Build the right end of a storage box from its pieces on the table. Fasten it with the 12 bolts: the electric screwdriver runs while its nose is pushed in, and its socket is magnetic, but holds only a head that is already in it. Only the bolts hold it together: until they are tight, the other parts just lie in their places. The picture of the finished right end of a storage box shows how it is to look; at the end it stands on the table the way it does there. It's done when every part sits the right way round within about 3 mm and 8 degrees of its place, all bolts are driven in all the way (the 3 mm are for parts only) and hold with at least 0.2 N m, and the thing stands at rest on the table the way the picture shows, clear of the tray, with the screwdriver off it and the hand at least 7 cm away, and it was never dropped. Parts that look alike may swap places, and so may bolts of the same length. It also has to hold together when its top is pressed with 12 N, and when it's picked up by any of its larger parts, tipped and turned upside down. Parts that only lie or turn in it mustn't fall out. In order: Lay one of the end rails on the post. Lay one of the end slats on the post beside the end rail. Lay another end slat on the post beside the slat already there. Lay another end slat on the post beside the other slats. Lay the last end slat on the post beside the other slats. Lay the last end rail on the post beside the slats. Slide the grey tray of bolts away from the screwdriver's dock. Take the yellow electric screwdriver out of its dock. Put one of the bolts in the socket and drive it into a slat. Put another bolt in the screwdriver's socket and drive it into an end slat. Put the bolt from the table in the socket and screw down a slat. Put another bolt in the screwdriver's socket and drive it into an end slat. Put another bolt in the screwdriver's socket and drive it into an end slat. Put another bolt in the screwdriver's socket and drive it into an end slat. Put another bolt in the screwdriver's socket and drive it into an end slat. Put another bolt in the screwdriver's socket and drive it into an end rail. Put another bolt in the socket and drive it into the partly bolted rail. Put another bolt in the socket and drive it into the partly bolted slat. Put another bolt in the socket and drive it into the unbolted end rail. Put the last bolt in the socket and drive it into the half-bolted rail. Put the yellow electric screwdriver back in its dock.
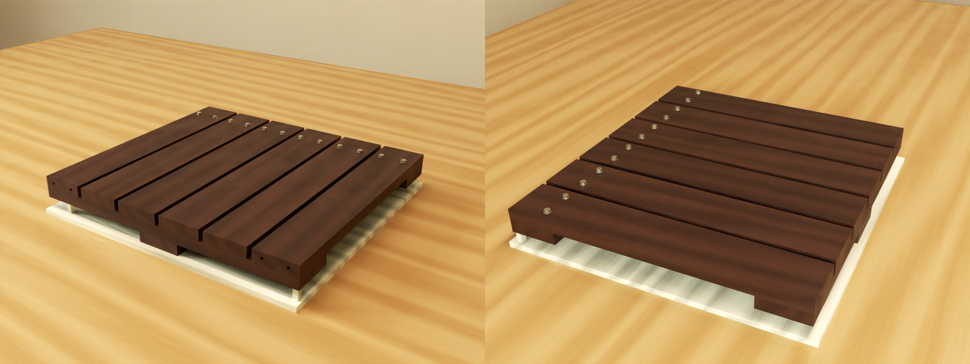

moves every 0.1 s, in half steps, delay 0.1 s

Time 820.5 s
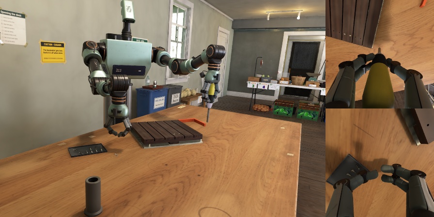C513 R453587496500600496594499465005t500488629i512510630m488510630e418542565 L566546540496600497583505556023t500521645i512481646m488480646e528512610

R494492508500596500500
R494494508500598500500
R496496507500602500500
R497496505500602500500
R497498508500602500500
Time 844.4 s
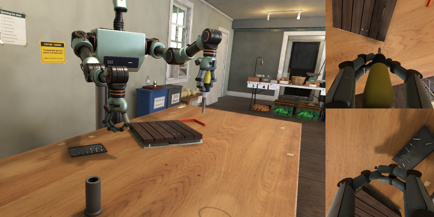C513 R457576481498600505404497528000t500495628i512504630m488503630e414522549 L556528524496600498583505556023t500521645i512481646m488480646e518495594

R497444505e496418502 L496442507e498432503
R496456507e498428503 L496456507e498444503
R496472507e498444503 L497474505e498460503
R497488505e496460502 L498486503e498474503
hold
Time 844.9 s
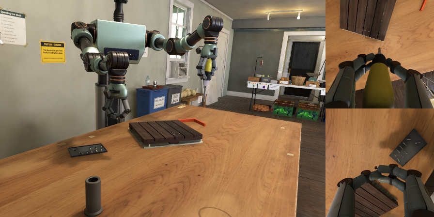C513 R457563481499600504404497528000t500495628i512504630m488503630e414507549 L556515524496600498583505556023t500521645i512481646m488480646e518482594

hold
L497496505
hold
hold
hold
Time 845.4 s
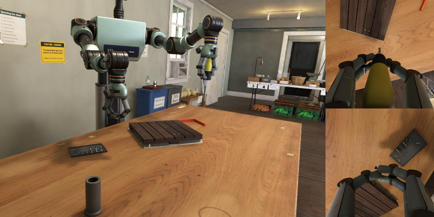C513 R457564481499600504404498528000t500495628i512504630m488503630e414507550 L556516524496600497583505556023t500521645i512481646m488480646e518482594

hold
hold
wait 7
B499497500
B496487500
B492471500
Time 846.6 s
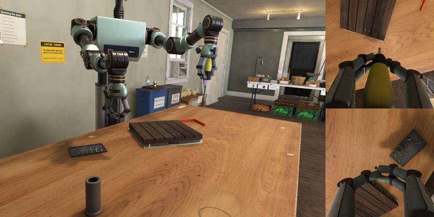C513 R456564481499600504404498528000t500495628i512504630m488503630e414507550 L556516524495600497583505556023t500521645i512481646m488480646e517482594

B489458499
B487452499
B488454499
B491464500
R510496507500500500500 B495480500
